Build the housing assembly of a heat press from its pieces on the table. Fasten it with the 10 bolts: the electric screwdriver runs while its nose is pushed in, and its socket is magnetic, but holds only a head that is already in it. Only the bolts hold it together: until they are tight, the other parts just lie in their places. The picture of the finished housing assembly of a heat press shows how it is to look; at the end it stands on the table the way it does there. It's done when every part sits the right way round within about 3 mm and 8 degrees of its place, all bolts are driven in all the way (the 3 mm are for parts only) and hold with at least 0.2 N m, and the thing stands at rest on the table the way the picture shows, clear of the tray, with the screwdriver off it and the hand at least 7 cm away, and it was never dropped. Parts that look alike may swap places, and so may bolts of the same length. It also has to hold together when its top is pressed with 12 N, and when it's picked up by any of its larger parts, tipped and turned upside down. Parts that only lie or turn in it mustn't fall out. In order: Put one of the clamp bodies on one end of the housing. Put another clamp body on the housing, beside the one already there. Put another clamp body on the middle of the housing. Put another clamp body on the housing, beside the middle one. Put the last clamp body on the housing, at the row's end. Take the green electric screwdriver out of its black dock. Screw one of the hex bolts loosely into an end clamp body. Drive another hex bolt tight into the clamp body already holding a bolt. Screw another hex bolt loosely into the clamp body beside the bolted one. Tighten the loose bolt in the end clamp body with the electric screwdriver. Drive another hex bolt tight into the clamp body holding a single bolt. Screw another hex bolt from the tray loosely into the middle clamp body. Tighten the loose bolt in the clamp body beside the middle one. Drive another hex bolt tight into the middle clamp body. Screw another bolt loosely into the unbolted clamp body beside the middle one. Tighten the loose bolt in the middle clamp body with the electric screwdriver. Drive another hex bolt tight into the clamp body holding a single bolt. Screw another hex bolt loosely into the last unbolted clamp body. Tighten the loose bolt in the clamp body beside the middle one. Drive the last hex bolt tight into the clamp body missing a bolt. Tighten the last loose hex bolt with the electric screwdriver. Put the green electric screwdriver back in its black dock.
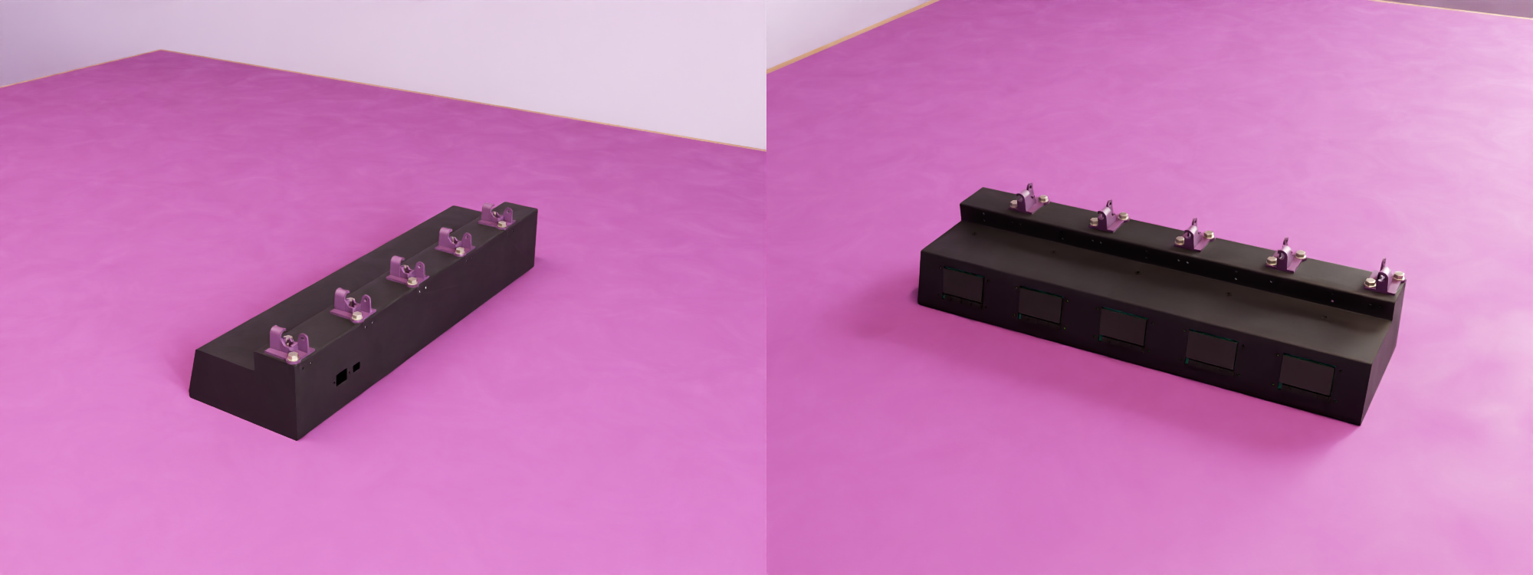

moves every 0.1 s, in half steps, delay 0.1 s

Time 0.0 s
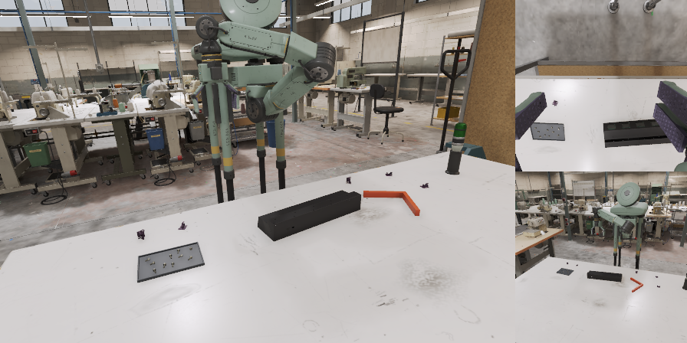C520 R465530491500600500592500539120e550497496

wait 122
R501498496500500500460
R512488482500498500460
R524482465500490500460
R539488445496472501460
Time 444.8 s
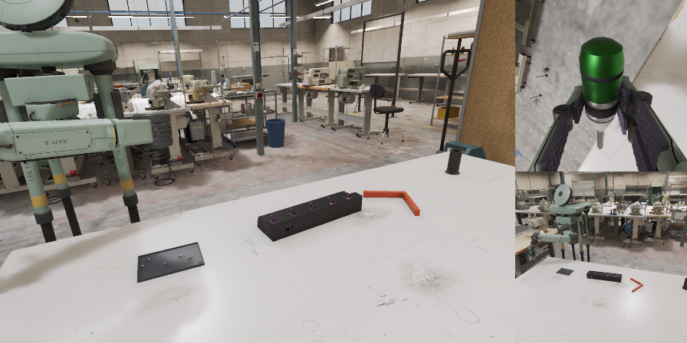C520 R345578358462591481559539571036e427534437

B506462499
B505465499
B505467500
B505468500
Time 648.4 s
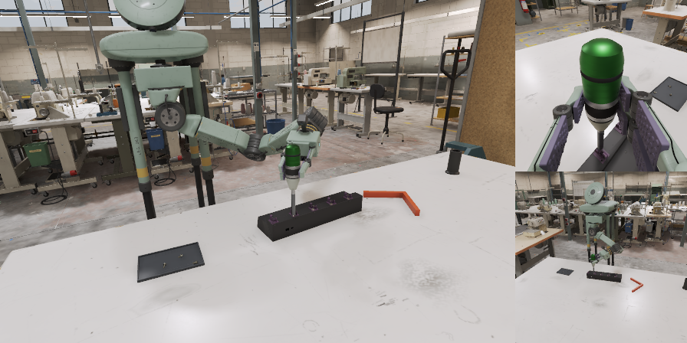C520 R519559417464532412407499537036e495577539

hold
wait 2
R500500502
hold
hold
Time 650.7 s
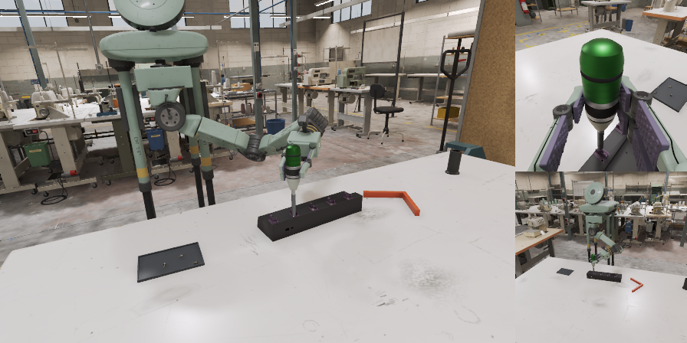C520 R519559416464531412407498537036e495577539

hold
hold
hold
hold
Re497510492
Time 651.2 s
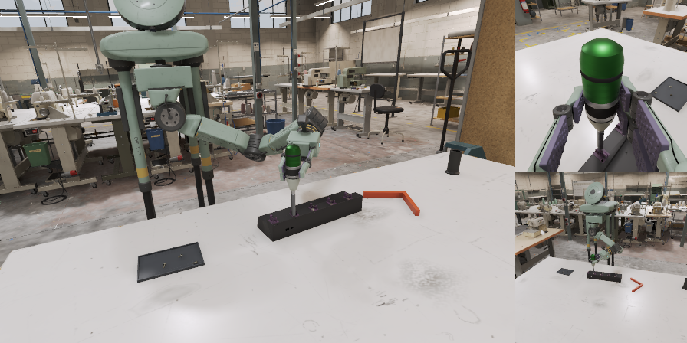C520 R519559416464532412407499537036e495577539

hold
R500500500
R500502502
hold
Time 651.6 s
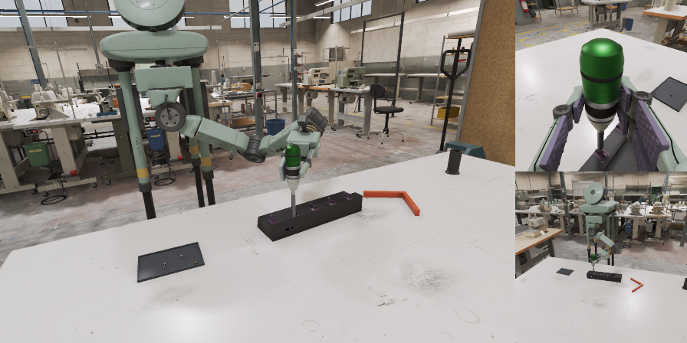C520 R519559416464532412407499537036e495578538

R500504500
R500506500
R500508500
R500508500
R500508500
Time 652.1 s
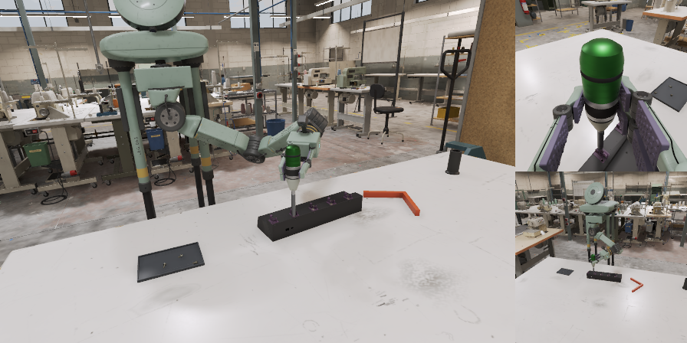C520 R519559417464531412407499537036e494579538

R500510498
hold
hold
hold
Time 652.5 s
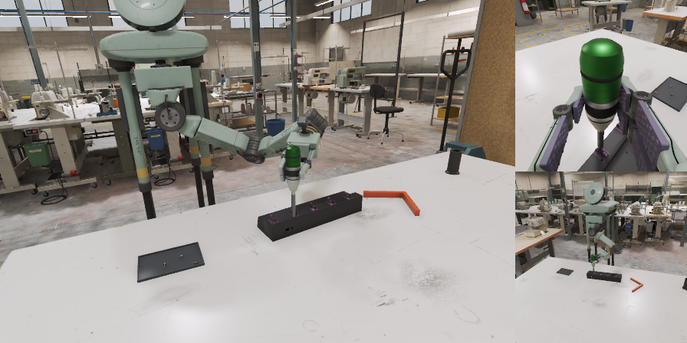C520 R519560417464531412407499537036e494579538

hold
hold
hold
hold
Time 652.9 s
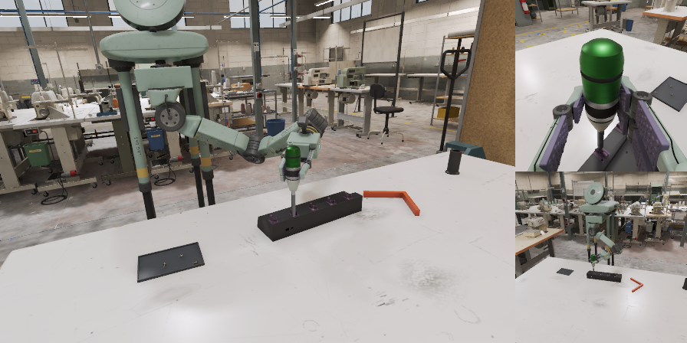C520 R519560417464531412407499537036e494579538

hold
hold
hold
hold
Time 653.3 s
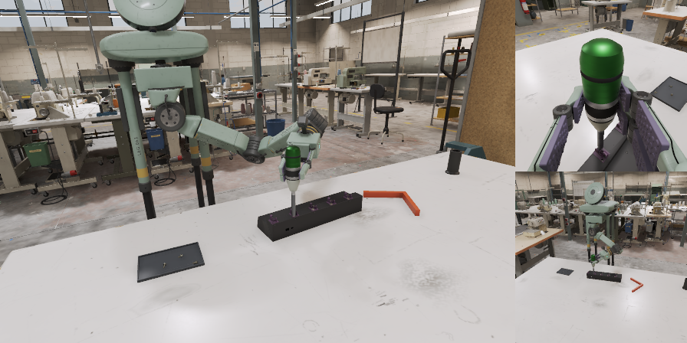C520 R519560417464531412407499537036e494579538

R500502500
R500498500
R500498498
hold
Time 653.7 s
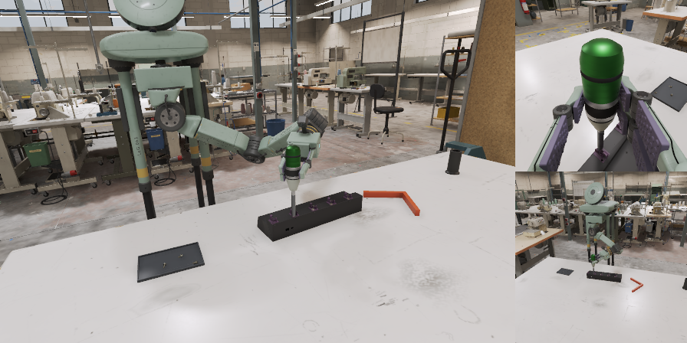C520 R519559417464531412407499537036e494579538

R500500500
hold
hold
hold
hold
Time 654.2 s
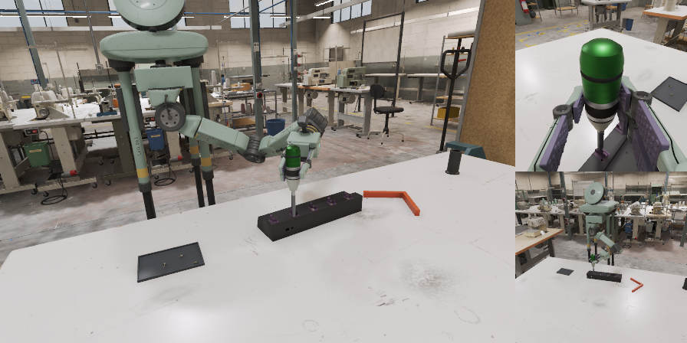C520 R519559416464532412407499537036e495578538

hold
hold
hold
hold
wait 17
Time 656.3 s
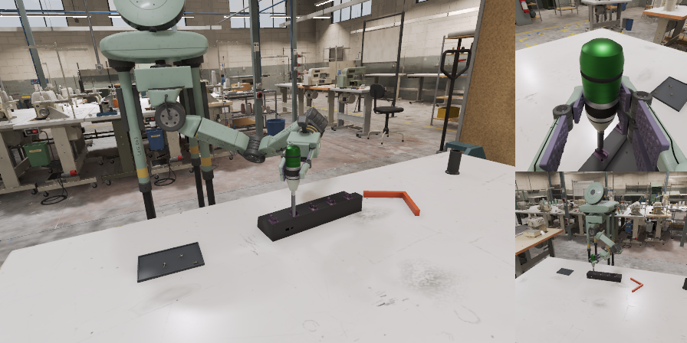C520 R519559416464532412407499537036e495578538

hold
hold
R498500496503500496500
R491500489511500491500
R484502484516500486500
